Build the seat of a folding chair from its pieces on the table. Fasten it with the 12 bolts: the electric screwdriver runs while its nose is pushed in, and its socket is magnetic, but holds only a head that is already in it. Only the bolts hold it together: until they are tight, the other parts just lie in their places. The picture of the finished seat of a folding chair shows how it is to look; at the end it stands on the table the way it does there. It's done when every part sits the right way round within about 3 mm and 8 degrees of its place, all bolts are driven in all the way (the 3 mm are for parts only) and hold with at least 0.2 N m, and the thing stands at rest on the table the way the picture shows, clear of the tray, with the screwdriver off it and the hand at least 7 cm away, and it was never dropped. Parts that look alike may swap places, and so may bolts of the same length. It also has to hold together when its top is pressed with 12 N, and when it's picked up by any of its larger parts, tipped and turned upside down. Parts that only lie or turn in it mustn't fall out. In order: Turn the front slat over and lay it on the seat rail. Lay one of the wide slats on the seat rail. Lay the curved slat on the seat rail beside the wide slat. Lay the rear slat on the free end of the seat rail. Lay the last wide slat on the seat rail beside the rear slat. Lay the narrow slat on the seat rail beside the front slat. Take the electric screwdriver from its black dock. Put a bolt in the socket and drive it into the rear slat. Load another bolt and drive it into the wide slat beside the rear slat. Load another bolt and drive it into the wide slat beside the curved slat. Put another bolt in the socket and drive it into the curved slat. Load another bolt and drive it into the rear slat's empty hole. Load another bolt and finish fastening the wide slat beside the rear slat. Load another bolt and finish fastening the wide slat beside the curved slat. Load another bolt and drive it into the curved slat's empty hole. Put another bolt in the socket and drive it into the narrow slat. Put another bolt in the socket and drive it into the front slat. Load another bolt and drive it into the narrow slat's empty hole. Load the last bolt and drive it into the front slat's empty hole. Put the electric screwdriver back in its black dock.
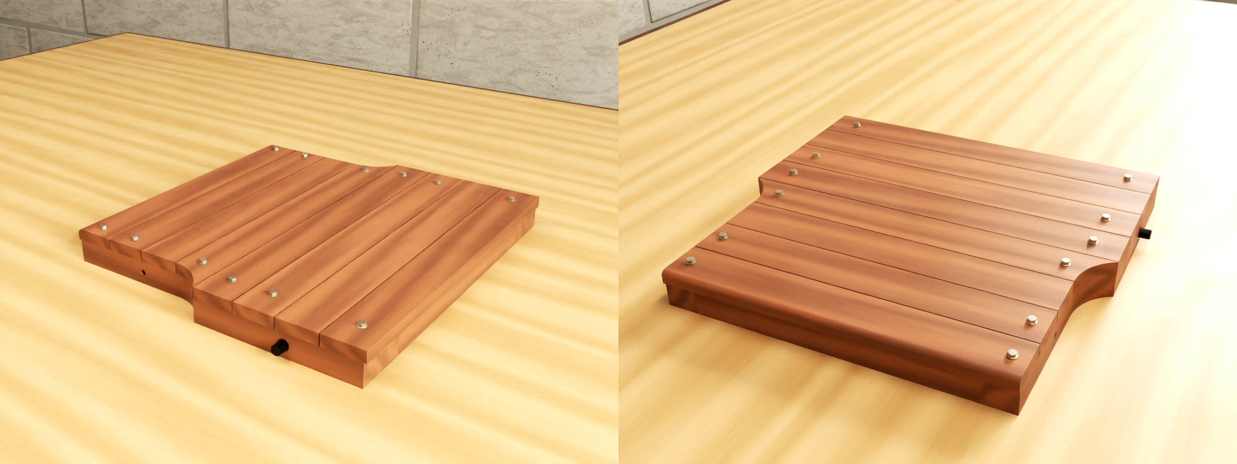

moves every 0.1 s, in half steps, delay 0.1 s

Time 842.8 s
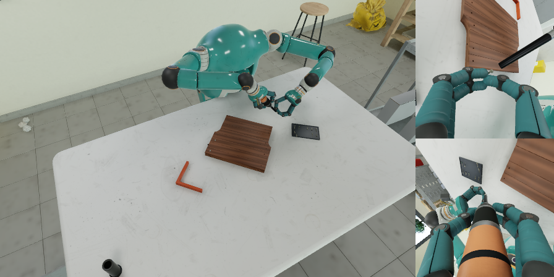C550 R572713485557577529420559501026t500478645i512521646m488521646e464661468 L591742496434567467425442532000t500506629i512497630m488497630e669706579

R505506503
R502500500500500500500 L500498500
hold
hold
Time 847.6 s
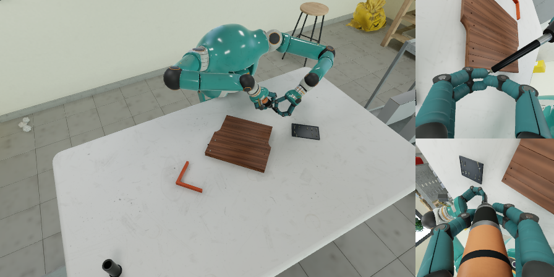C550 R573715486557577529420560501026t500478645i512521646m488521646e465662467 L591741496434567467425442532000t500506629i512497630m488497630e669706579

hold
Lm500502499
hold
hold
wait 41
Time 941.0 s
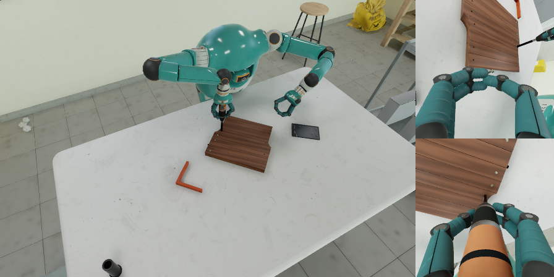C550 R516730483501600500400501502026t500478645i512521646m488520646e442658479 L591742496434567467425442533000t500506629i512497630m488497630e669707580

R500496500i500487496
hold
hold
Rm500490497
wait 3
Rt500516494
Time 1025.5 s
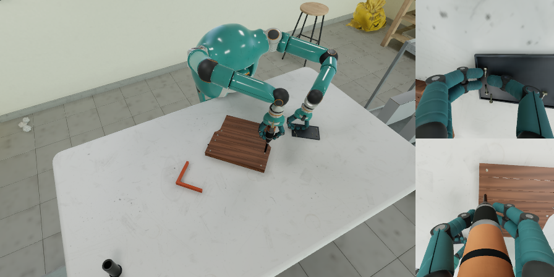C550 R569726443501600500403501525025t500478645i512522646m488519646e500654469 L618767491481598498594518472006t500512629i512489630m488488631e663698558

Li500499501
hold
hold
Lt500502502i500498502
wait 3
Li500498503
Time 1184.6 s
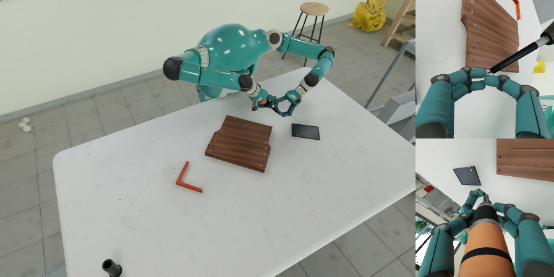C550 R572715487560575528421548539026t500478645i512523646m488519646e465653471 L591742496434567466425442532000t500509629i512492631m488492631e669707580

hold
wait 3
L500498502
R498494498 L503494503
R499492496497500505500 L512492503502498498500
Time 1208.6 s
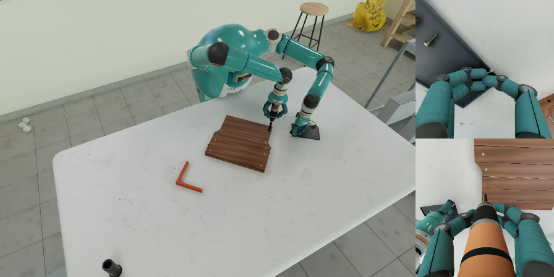C550 R580728479500600500404500527026t500478645i512522646m488519646e510642479 L619768481492599494418490444000t500505628i512495629m488496629e658704551

R500506500 L500474500
R500506500 L498466502500502500500m500501500e504476501
R500506500 L492460507497508505500
R500512500t500514494m500493498 L486454509492514510500
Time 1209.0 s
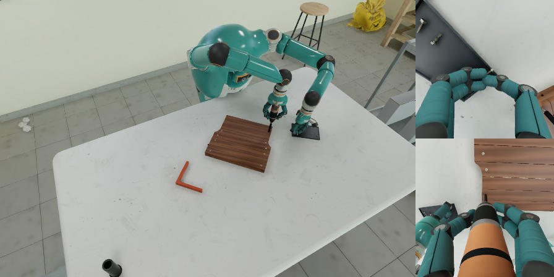C550 R580729479500600500404500527026t500478645i512522646m488519646e511642479 L618762481491599494417489445000t500505628i512495629m488495629e659700551

R500516500 L474452517486524517500
R500516500 L460452522480534524500
R498516500t500515494i500485495m500492498 L452456531473540529500
Rt500516493i500484494m500491497 L447462536467544532500
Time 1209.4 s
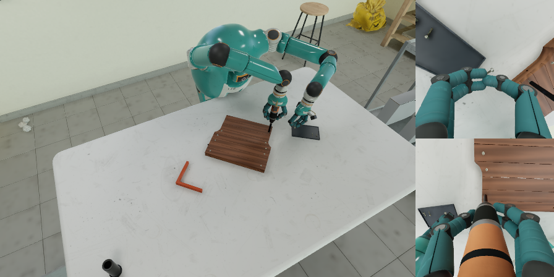C550 R580730479500600500404500527025t500479645i512523646m488519646e511643479 L611751485475596485411471465000t500505628i512495629m488495630e664699560

Rt500517493 L445468537460546532500
R498516500i500483495 L445474535459546530500
Rm500490497 L452480533460540526500
L457486528462532523500
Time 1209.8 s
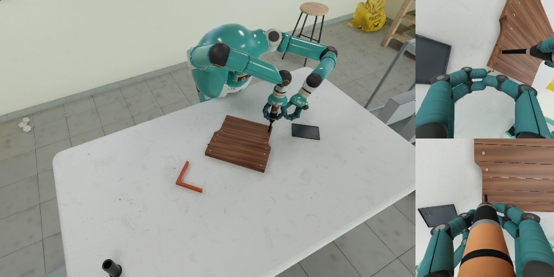C550 R580731479500600500404500527025t500479645i512522646m488519646e511643479 L600745492451583473414450502000t500505628i512495629m488495630e667702571

L467492521471524518500
L477496513481516512500
L487498505488510508500
L496500501
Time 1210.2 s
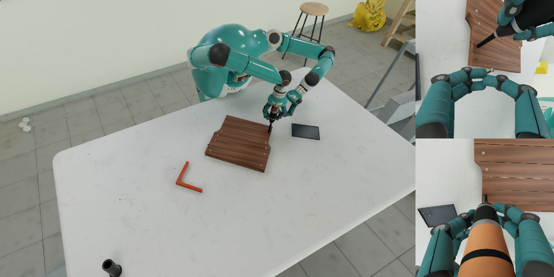C550 R580731479500600500404500527025t500479645i512522646m488519646e511643479 L591742497435568467424443531000t500505628i512495629m488495630e669707580

R500514500
hold
hold
hold
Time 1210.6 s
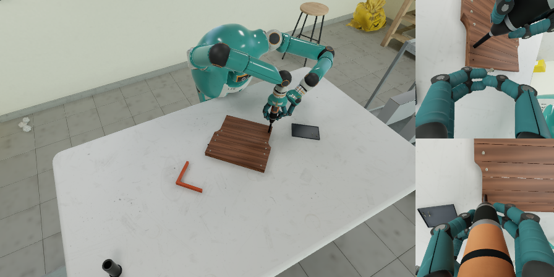C550 R580731479500600500404500527025t500479645i512522646m488519646e512643479 L591742497434567467425442533000t500505628i512495629m488495630e669708580

hold
R498514500
Rm500491497
hold
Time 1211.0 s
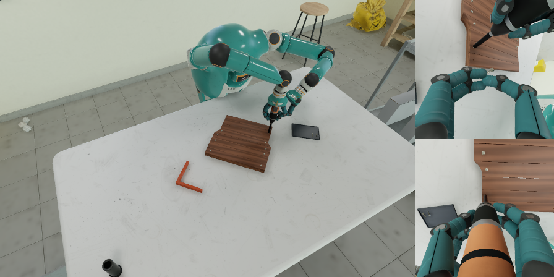C550 R580731479500600500404500527025t500479645i512522646m488519646e512643479 L591742497434567467425442533000t500505628i512495629m488495630e669708580

hold
R498514500
hold
hold
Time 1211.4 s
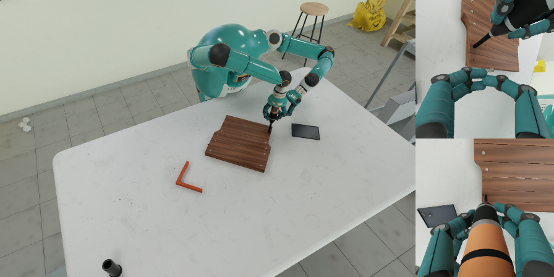C550 R580731479500600500404500527025t500479645i512522646m488519646e512643479 L591742497434567467425442533000t500505628i512495629m488495630e669708580

hold
R498514500
hold
hold
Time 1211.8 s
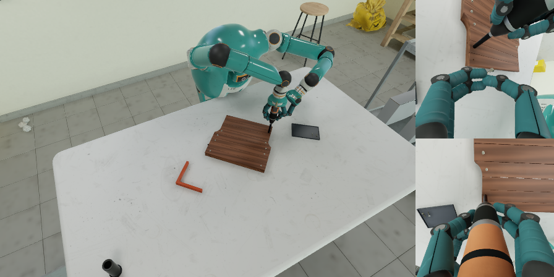C550 R580731479500600500404500527025t500479645i512522646m488519646e512643479 L591742497434567467425442533000t500505628i512495629m488495630e669708580

hold
R498514500
hold
hold
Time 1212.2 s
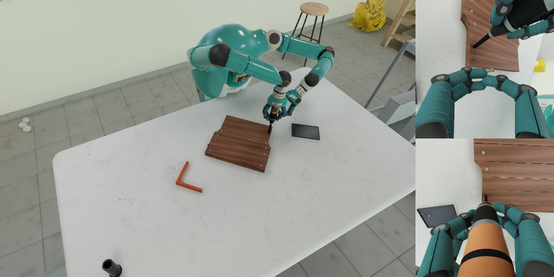C550 R580732479500600500404500527025t500479645i512522646m488519646e512643479 L591742497434567467425442533000t500505628i512495629m488495630e669708580

R500514500
R498514500
R498514500m500490497
hold
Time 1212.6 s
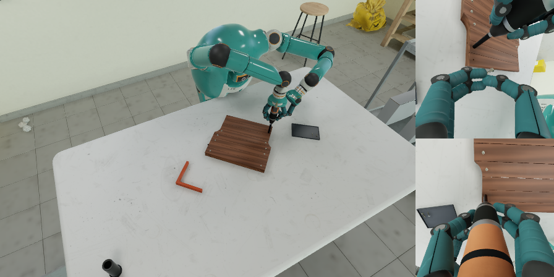C550 R580732479500600500404500527025t500479645i512522646m488519646e512644479 L591742497434567467425442533000t500505628i512495629m488495630e669708580

R500514500
hold
hold
R500514500
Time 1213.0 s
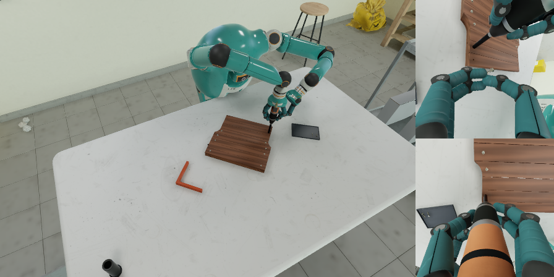C550 R580732479500600500404500527025t500479645i512522646m488519646e512644479 L591742497434567467425442533000t500505628i512495629m488495630e669708580

hold
R498514500
hold
hold
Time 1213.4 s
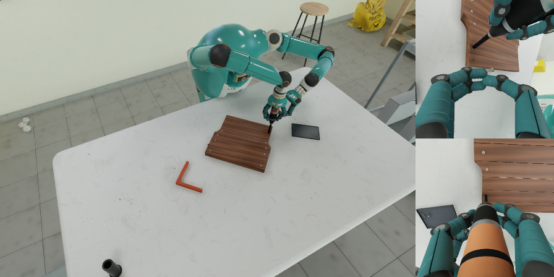C550 R580732479500600500404500527025t500479645i512522646m488519646e512644479 L591742497434567467425442533000t500505628i512495629m488495630e669708580

hold
hold
hold
hold
Rt500516494
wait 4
R500512500
R500506500500496500500
R500500500
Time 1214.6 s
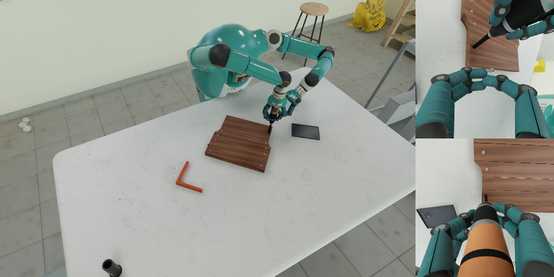C550 R580732479500600500404500527025t500479645i512522646m488519646e512644479 L591742497434567467425442533000t500505628i512495629m488495630e669708580

R498496500
R498492500500498498500i500484495
R500490500m500491497
R502488500500500500500
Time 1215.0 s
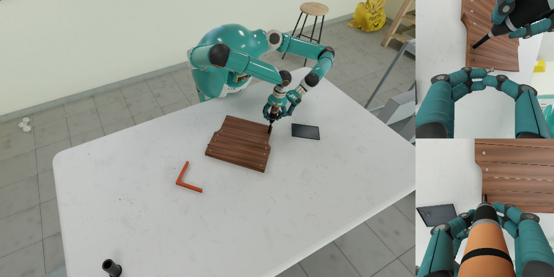C550 R580731479500600500403500525025t500478645i512522646m488519646e511643479 L591742497434567467425442533000t500505628i512495629m488495630e669708580

Rt500516494i500485495
Rm500492497
Rt500515494
hold
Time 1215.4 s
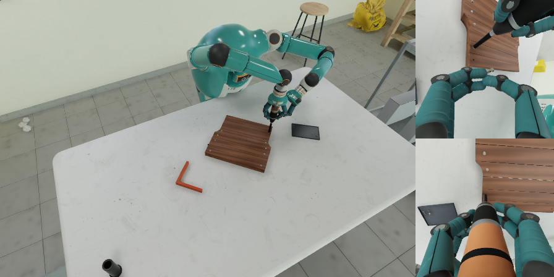C550 R580730479500600500403500525025t500478645i512522646m488519646e511643479 L591742497434567467425442533000t500505628i512495629m488495630e669708580

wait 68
R500494500
R500488500
R500476500
R498464500500500498500
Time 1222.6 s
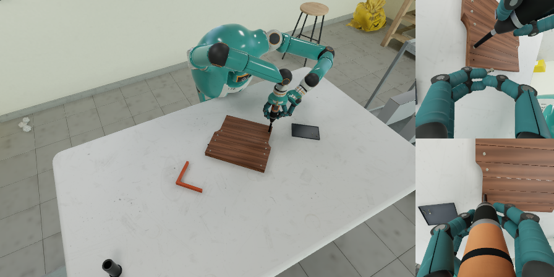C550 R580728479500600500403500525025t500478645i512522646m488519646e511643479 L591742497434567467425442533000t500505628i512495629m488495630e669708580

R492452500504500493500e469480503
R484442501509500488500
R469434500513498476500
R457434499517498467500
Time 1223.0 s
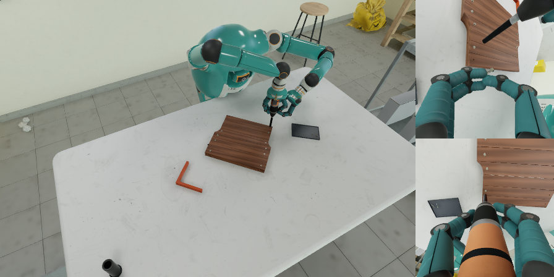C550 R578717479507600504403506525025t500478645i512522646m488519646e504639479 L591742497434567467425442533000t500505628i512495629m488495630e669708580

R447436499523500458500
R443438500527500451500
R447446501526498455500e362540495
R455456500523498462500
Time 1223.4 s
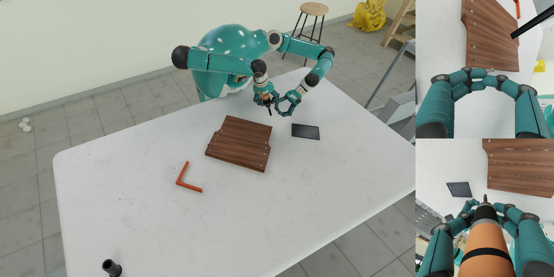C550 R566703479542588523411536528025t500478645i512522646m488519646e468645475 L591742497434567467425442533000t500505628i512495629m488495630e669708580

R467468499517500471500
R478480497512500480500
R490488500506500489500
hold
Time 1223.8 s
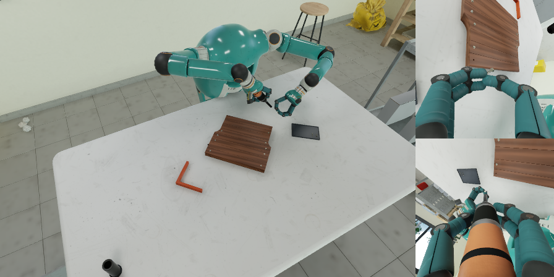C550 R561698479556577530418547532025t500478645i512522646m488519646e455651476 L591742497434567467425442533000t500505628i512495629m488495630e669708580

R500498500
hold
hold
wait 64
R502502502502502502500
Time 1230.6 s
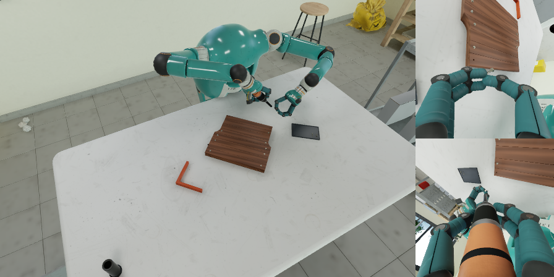C550 R561698479556577530418547532025t500478645i512522646m488519646e455651476 L591742497434567467425442533000t500505628i512495629m488495630e669708580

R509510506507508506500
R520522511514518509500
R532536515522530513500
R537544518525536516500
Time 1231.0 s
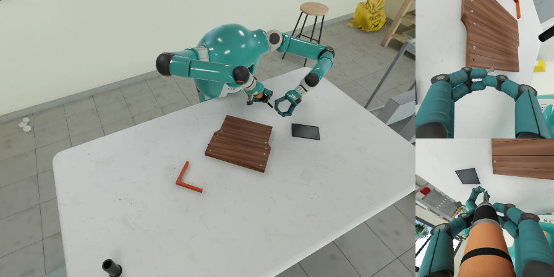C550 R566703481555577531420538547025t500478645i512522646m488519646e460650475 L591742497434567467425442533000t500505628i512495629m488495630e669708580

R537546518525536516500e544488493
R532540515520530512500
R524530511513520507500
R515518507507510504500
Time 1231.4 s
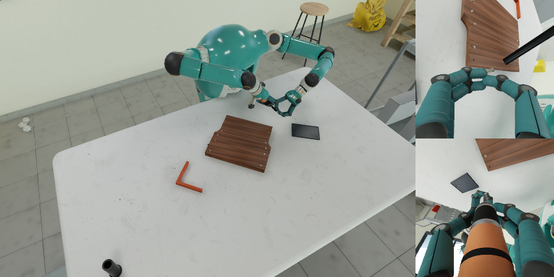C550 R573711485555578531430522568025t500478645i512522646m488519646e468648473 L591742497434567467425442533000t500505628i512495629m488495630e669708580

R507512506
hold
R500500502
hold
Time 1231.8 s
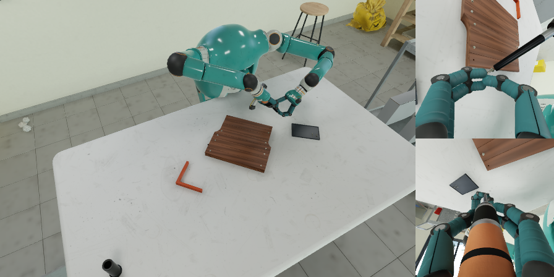C550 R574713485555578531431520570025t500478645i512522646m488519646e470648472 L591742497434567467425442533000t500505628i512495629m488495630e669708580

hold
R500498500 L500498500
hold
hold
hold
hold
hold
hold
hold
hold
hold
Rm500491497
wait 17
Rt500514495
hold
hold
hold
Ri500486495m500492497
hold
hold
hold
hold
hold
hold
hold
R500500500
R502502500
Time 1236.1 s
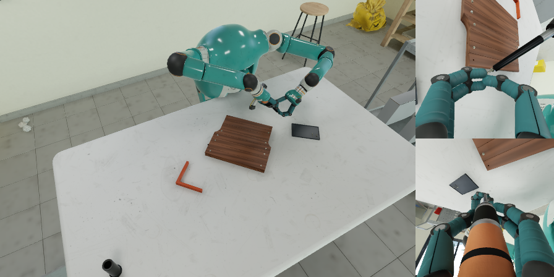C550 R574713485555578531431521569025t500478645i512522646m488519646e470648472 L591742497434567467425442533000t500505628i512495629m488495630e669708580

R504506501
hold
hold
hold
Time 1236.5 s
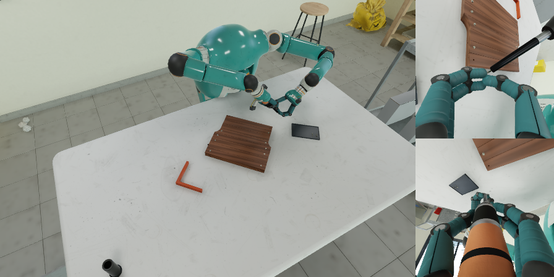C550 R574715486555578531431521569025t500478645i512522646m488519646e470649472 L591742497434567467425442533000t500505628i512495630m488495630e669708580

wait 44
Rm500491497
hold
hold
hold
hold
hold
hold
hold
hold
hold
hold
hold
hold
hold
hold
hold
hold
hold
hold
hold
hold
hold
hold
hold
hold
hold
hold
hold
hold
hold
hold
hold
hold
hold
hold
hold
hold
hold
hold
hold
hold
hold
L500502500t500499500i500501500m500501500
Lt500502500i500498500m500498500
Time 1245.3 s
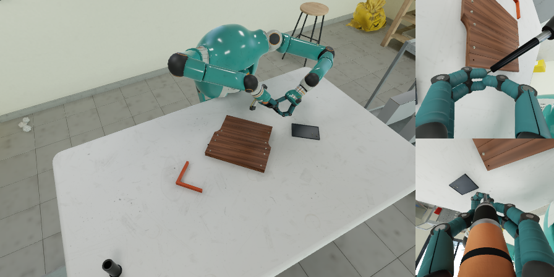C550 R574714486555577532431521569025t500478645i512522646m488519646e470649472 L591742497434567467425442533000t500505628i512495630m488495630e669708580

Lt500505501i500496501m500495501
Lt500506501i500495501m500495501
hold
hold
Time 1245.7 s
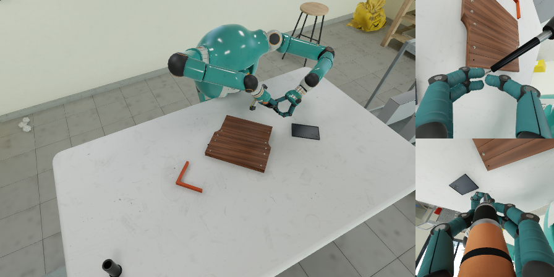C550 R574715486555578531431521569025t500478645i512522646m488519646e470649472 L591742497434567467425442533002t500510629i512491631m488491631e669708580

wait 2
R500496500 L502498502
R498494500498500502500 L505494503
R500494500494498507500 L513490505504494501500
R504494501489494514500 L520488504512486503500e504474509
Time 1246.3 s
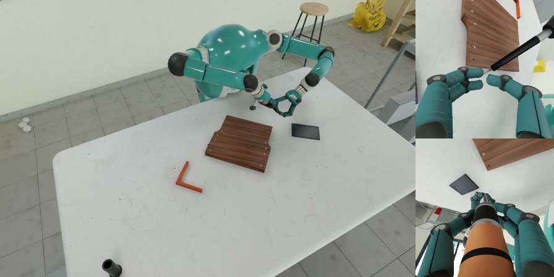C550 R574714485555578531431521569025t500478645i512522646m488519646e470648472 L592742497434567467425442533004t500511630i512490631m488490631e669707581

R514500503480490524500 L525490499525474505500
R522506505472486535500 L532494495538460506500
R529512508466484542500e611462524 L537502490549446509500
R535516510466482546500 L540506484557434510500
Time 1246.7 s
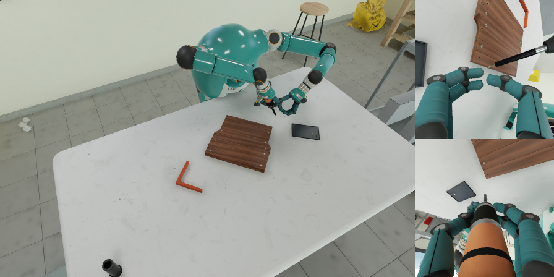C550 R577715486534592521421516560025t500478645i512522646m488519646e489639476 L598740497439572467424435500004t500511630i512490631m488490631e670700581

R533522509470484543500 L541510480561426511500
R527526506476486536500e601504526 L539512482559422511500
R518530504482490525500 L537512481557418510500
R508530502489494514500 L537514481555416510500
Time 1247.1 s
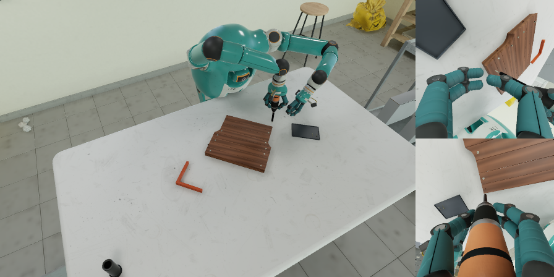C550 R583721487504600503412502548025t500478645i512522646m488519646e511639482 L607743493450581470448444436004t500511630i512490631m488490631e669697577

R504520501 L537514481551414509500
R502514500 L536514483547412508500
R500508500500500500500i500486496 L536514483543410507500e495482476
L536516483540410505500
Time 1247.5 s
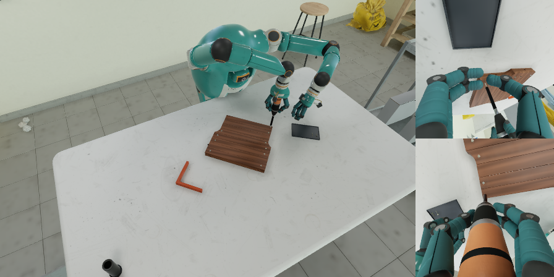C550 R584725487500600500411500546025t500478645i512522646m488519646e514640482 L615745489461588473498470405004t500511630i512490631m488490631e669695573

L539516482538408504500
L539518480534406503500
Rm500492497 L539520482530404502500
L539520482526404502500
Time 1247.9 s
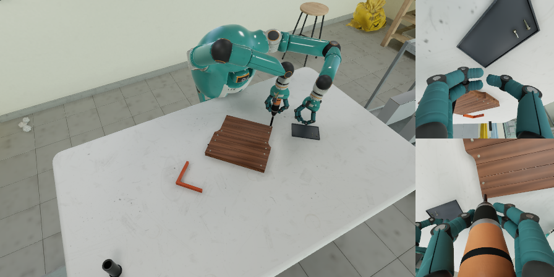C550 R583726487500600500411500546025t500478645i512522646m488519646e514641482 L623749486475594477561497421004t500511630i512490631m488490631e667693568

L539522482522402501500
L539524482518402500500
L539524482515402499500e487500475
Re502500498 L537524479511402496500
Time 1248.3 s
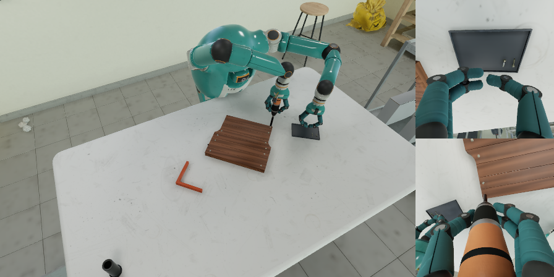C550 R583726487500600500411500546025t500478645i512522646m488519646e514640482 L633755481491598481599507491004t500511630i512490631m488490631e665693561

L532528482509414496500
Ri500487496 L526536485507430497500
R502494500 L519530486503448497500
L510534494500468498500
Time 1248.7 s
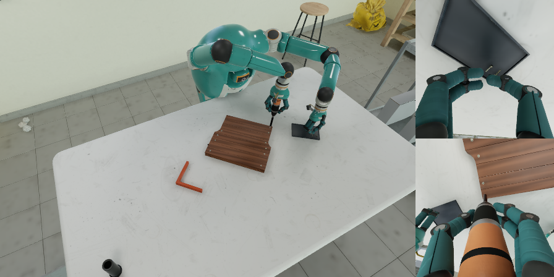C550 R584726487500600500411500546025t500478645i512522646m488519646e514641482 L640761477503599486587504548004t500511630i512490631m488490631e662697555

L505530497500484500500
L504522499
L500516500e498500498
L498510500
